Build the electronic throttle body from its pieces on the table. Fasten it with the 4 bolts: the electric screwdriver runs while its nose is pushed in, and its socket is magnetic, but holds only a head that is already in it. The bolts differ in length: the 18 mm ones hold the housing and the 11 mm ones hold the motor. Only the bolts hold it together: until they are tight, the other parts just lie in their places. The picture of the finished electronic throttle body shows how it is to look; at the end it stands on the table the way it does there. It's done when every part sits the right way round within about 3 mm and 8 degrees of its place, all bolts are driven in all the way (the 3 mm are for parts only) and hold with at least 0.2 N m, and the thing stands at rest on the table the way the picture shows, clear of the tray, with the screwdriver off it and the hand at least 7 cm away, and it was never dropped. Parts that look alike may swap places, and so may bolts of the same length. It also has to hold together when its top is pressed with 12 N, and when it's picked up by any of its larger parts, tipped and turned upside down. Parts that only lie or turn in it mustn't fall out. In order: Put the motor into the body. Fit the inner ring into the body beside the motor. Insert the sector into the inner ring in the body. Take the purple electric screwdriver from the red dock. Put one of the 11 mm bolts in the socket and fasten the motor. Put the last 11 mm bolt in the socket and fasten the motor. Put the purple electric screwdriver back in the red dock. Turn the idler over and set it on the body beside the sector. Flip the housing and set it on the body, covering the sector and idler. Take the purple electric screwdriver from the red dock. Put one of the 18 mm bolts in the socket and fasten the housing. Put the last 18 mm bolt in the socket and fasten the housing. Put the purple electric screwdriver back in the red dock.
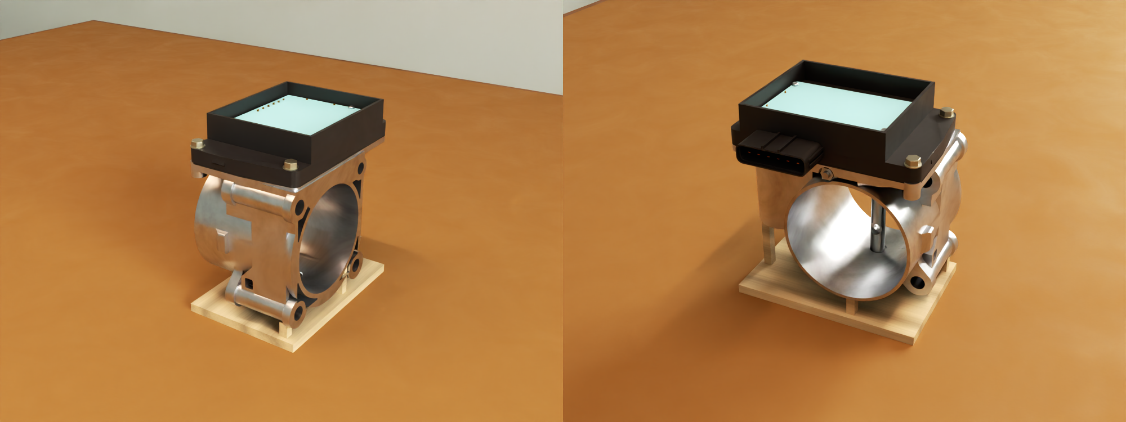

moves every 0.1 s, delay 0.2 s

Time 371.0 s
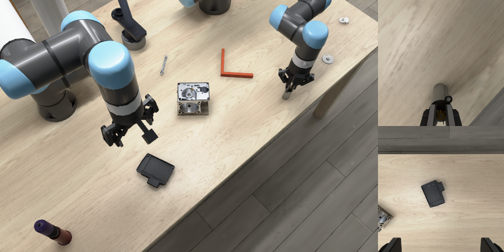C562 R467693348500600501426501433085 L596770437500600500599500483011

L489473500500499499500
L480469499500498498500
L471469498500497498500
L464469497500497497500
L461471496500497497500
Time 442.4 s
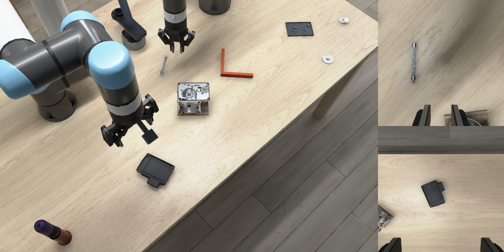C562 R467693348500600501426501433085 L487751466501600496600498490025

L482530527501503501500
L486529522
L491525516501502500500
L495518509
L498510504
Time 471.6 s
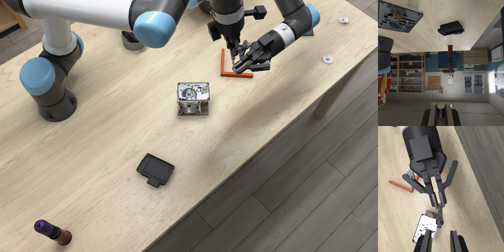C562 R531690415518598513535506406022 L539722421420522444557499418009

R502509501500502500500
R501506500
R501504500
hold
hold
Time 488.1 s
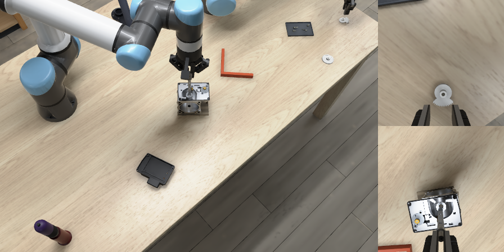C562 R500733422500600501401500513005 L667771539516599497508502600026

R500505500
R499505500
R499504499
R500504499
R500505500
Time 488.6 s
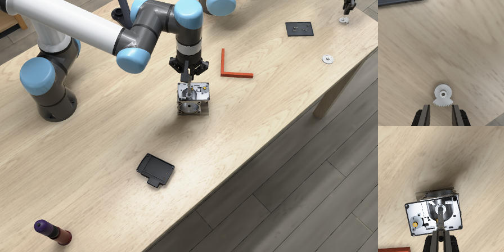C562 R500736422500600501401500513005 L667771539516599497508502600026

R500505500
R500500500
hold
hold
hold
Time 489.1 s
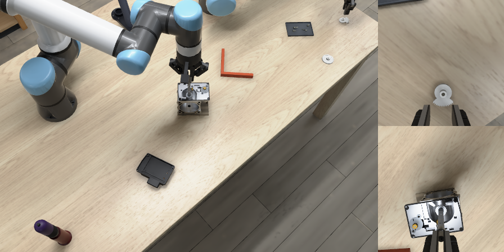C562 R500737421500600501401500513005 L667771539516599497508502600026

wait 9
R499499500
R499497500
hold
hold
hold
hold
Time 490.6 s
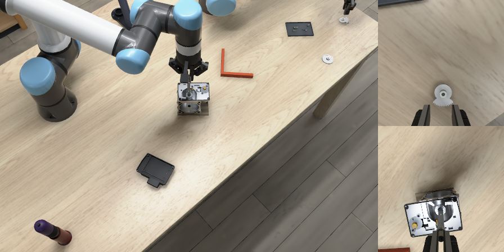C562 R499736421500600501401500513005 L667771539516599497508502600026

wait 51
R500500501
R500501501
R500503501
R500504500
R500504500
R500504499
hold
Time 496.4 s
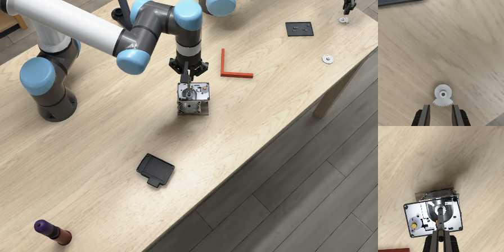C562 R499737422500600501401500513005 L667771539516599497508502600026

R500501500
hold
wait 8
R500501500
R500503500501501500500
R500507500
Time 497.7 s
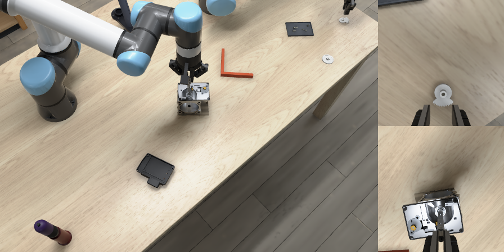C562 R499738422500600501401500513005 L667771539516599497508502600026

R500513499
R500518499500501500500
R500521500
R500521499
R500520498
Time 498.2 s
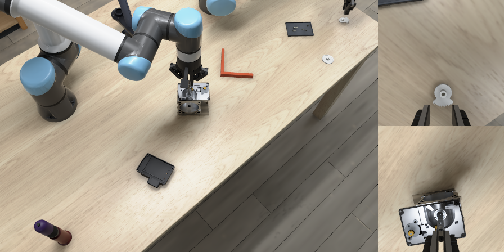C562 R500744421500600502401500514005 L667771539516599497508502600026

R500516499
R500513500
R500508500
hold
R500500500
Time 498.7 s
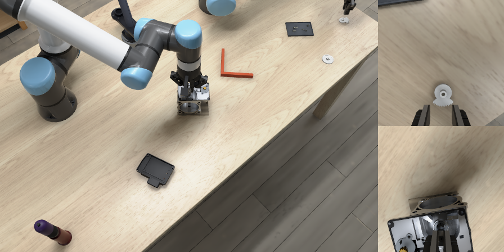C562 R500754421500600502401500514005 L667771539516599497508502600026

hold
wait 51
R500501501499500500500
R500502502497500500500
R500502502497500500500
R500502502
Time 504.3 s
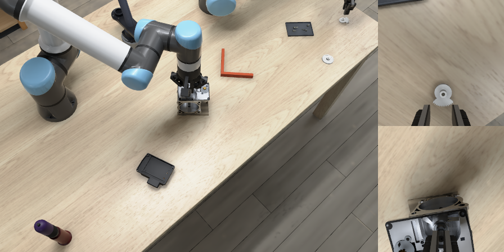C562 R500755421500600500401500514005 L667771539516599497508502600026

R500503501
R500504501
hold
R500501500
hold
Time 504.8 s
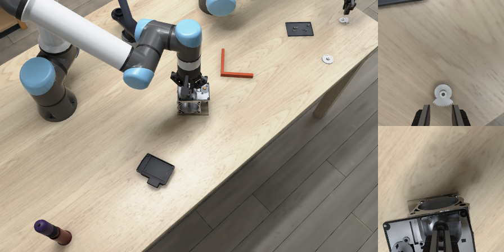C562 R500756422500600498401500514005 L667771539516599497508502600026

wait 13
R500500500501500500500
R500500500502500500500
R500502500502500500500
R500504501
R500505501
R499504500
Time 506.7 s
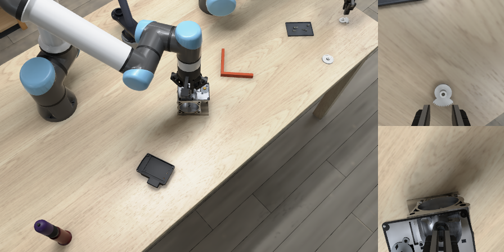C562 R500756422500600500401500514005 L667771539516599497508502600026

R499504500
R499503500
R499502500
hold
hold
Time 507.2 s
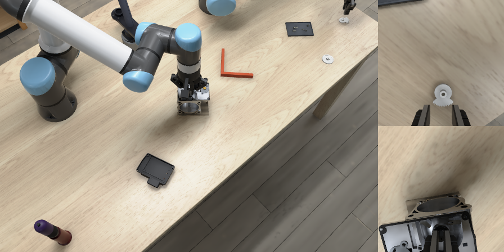C562 R500758422500600500401500514005 L667771539516599497508502600026

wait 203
R500502500500500501514
R500502500500500501509
R500502500500500500500
hold
R500499500 L500501500
R499495500 L501505500
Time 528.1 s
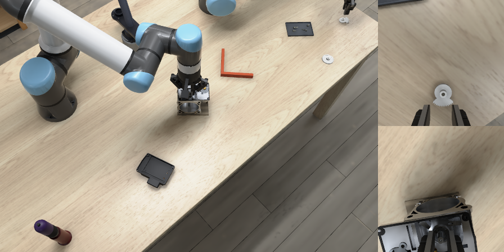C562 R500759422500600500401500514015 L667771539516599497508502600026

R499491499 L502510501
R498485497 L503516502
R495479495500499500500 L504521502500499500500
R490474489 L503521501
R485472483500498500500 L503518501
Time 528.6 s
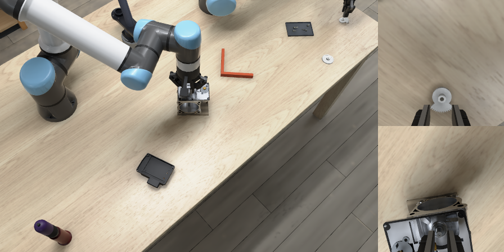C562 R499754421500600500401500514015 L669776539516599497508502600026

R480474477500497501500 L502512500
R477476471500497501500 L500507499
R475480467500497501500 L500503499
R473481465500497501500 L500501500500500499488
R471481464500497501500
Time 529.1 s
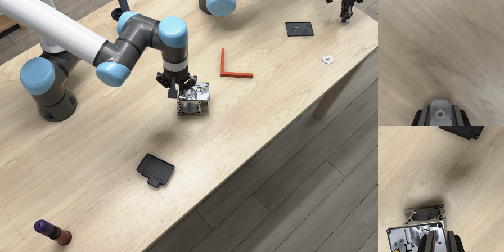C562 R489739409501600501400501509015 L670784539516599497507502600026

R470482463500497501500 L500499500500500500479
R470482464500497501500
R469482464499498501500
R469483463499498501500
R470484461499497501500
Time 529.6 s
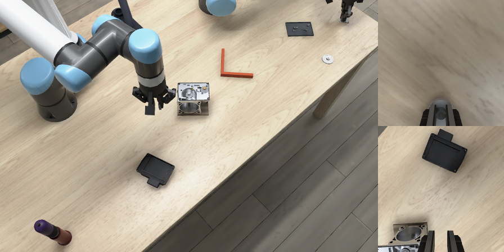C562 R473729389501600501400501504015 L670784539516599497507502600011

R469484460500497501500
R469485460500497501540
R467487460499497501540
R467489460499497501540
R467489460500497501500
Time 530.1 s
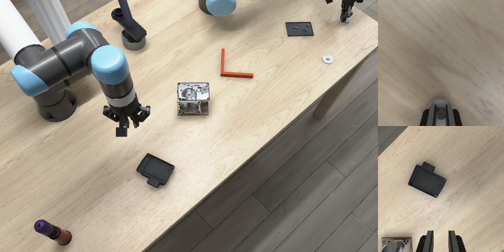C562 R459721370501600501400501499018 L670784539516599497507502600011

R467490462500497501500
R468491462499497501500
R470491462499497501500
R469492462500497501500
R467492462500497501500
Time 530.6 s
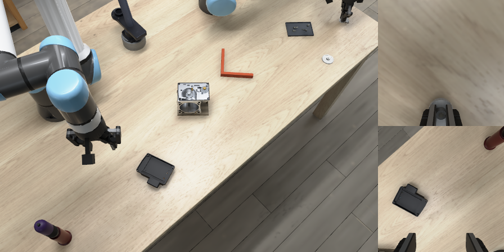C562 R440715346502600500400502493058 L670784539516599497507502600011

R469493463500497501500
R470493463500497501500
R470495464500497501500
R469496464499498501500
R468498464499498501500
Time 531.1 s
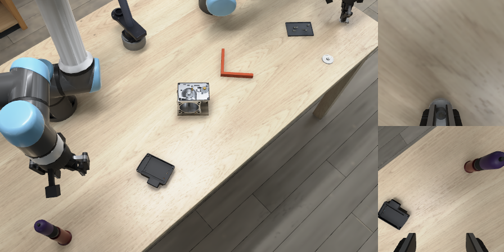C562 R424711328501600501401501487058 L670784539516599497507502600011

R468500464499497501500
R469503466500497500500
R472507470500497500500
R478510476
R485512482499499501500
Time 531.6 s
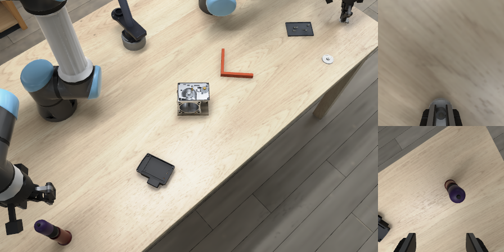C562 R407710307501600501402501482058 L670784539516599497507502600011

R493510489499499501500
R498508495
R500504498
hold
hold
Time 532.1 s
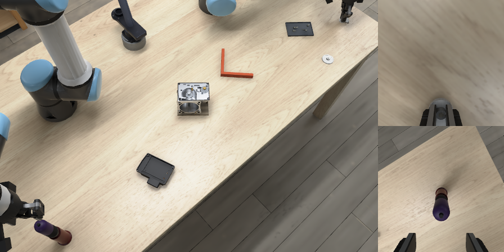C562 R400715299501600500402501480058 L670784539516599497507502600011

hold
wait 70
L500496500
L498491499
L492485497499499500500
L485482494499497501500
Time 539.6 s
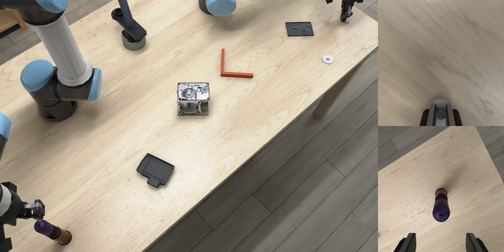C562 R400716298500600500402500480058 L670783539516599497507502600011

L476478488500495501500
L469478482500493502500
L464480477499492502500
L460484474499492502500
L459484473499492502500
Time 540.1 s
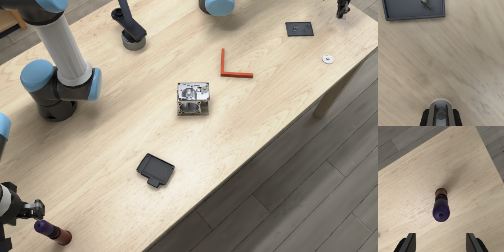C562 R400716298500600500402500480058 L659773534516599497500503600011

L460485474499492503500
L459485473499492503500
L458484473499492502500
L458485473499492502500
L459487472499492502500
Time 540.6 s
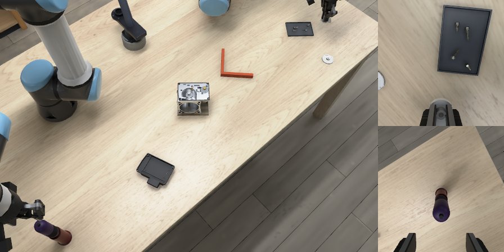C562 R400716298500600500402500480058 L640765521514599498486504599011

L460488472499492502500
L459488471499492502500
L460491472499492503500
L459493471499492503500
L458492472499493502500
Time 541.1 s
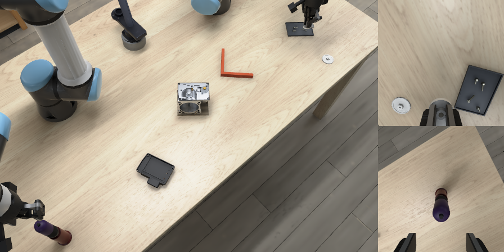C562 R400716298500600500402500480058 L617757505512599498470505595011

L458490473499493502500
L458490473499493502500
L457491472499492502500
L458492471499492502500
L458493470499493502500
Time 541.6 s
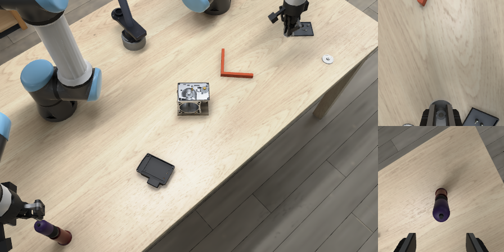C562 R400716298500600500402500480058 L592752487509600499456505589011

L459494470499493502500
L460495470499492502500
L458494469499492503500
L456493470499492503500
L457495471499492502500
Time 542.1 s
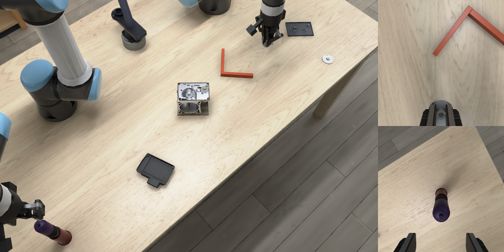C562 R400716298500600500402500480058 L571748473508600499444505583011

L459497471499492502500
L459499472500492502500
L460500472500493502500
L460500471499493502500
L459500470499492502500
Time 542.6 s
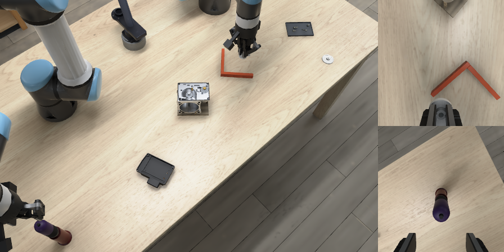C562 R400716298500600500402500480058 L546745455506600500430504572011

L459501470499492502500
L459502471499492502500
L458502473499492502500
L458503474499492502500
L460505474500492502500
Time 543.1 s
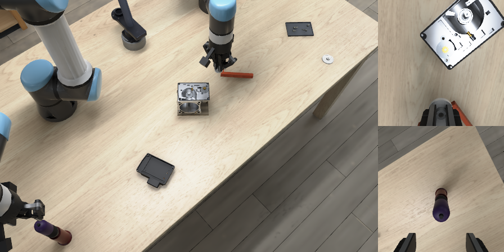C562 R400716298500600500402500480058 L526746440504600500421503562011

L464507475500492502500
L471509479499493502500
L479510483499495502500
L487510489499497501500
L494508494
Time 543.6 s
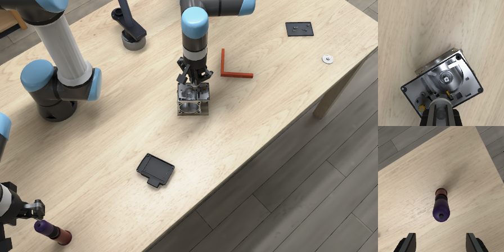C562 R400716298500600500402500480058 L503748426501600501412501548011

hold
L500502499
hold
L500500500
hold
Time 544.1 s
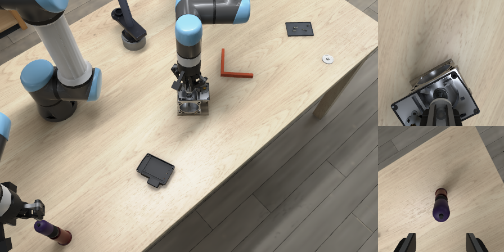C562 R400716298500600500402500480058 L500752423500600500411501546011

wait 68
L500500500501500500500
L500501498504500500500
L500502496507500501500
L500503496508500501500
L500504496509500500500
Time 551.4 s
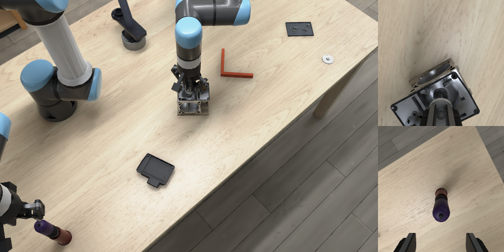C562 R400716298500600500402500480058 L500752422500600504411499546011

L499505496509500500500
L499504497508500501500
L499503497508501501500
L500503497506501500500
L500504498503500500500
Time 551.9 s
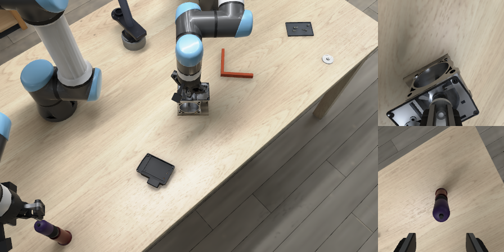C562 R400716298500600500402500480058 L499754420499598519411490545011

L500504499
L500502501
hold
L500501502499500500500
hold
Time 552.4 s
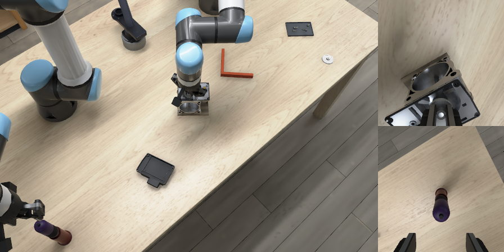C562 R400716298500600500402500480058 L499755420499597524411488545011

L500502501498500500500
L500502501496500501500
L500502501495500501500
L500502501494500501500
L500502501494500501500
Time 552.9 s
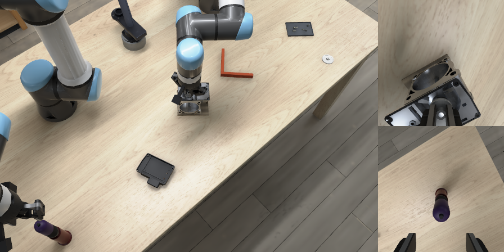C562 R400716298500600500402500480058 L499755420498598520412489545011

L500502501494500500500
L500502501494500500500
L500502502494500501500
L500502502495500501500
L500503502497500500500
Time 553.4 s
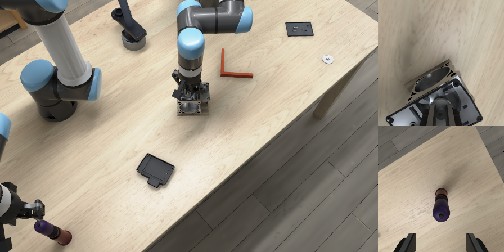C562 R400716298500600500402500480058 L499755420498600509412494547011

L500503501498500500500
hold
L501504500
L501504499
hold
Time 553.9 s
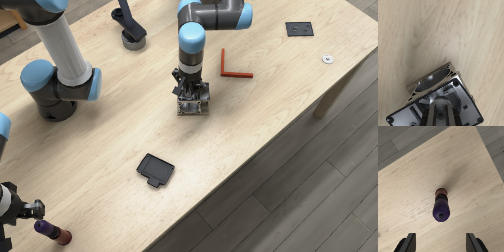C562 R400716298500600500402500480058 L500755421497600502412496547011

hold
L500505500
hold
hold
L500506500
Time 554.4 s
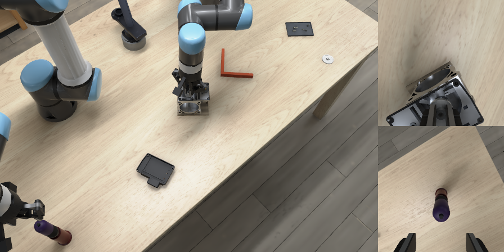C562 R400716298500600500402500480058 L500755421497600503412496547011

L500507500
L500500500
hold
hold
hold
hold
